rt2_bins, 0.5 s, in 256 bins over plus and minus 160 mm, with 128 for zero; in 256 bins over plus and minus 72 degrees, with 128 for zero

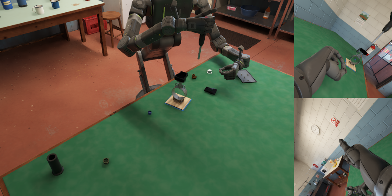R 554 2 459, -16 98 8, 98 15 12, 0, tips 65 95 80, 22 45 74, 5 41 70, -12 39 70, -29 48 74. L 550 116 114, -23 -95 -21, -95 26 -15, 0, tips 18 -40 106, 19 -53 108, 7 -44 68, -10 -41 61, -22 -40 55. Base. Camera 1455 -642 835, -73 24 -64, 32 95 0

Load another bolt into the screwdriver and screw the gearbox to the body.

0 128 127 128 128 128 128 254 128 128 128 128 128 128 128 128 128 128 128 128 128 128 128 145 72 142 100 139 133 255 128 128 128 128 128 128 128 128 128 128 128 128 128 128 128 128 128 128
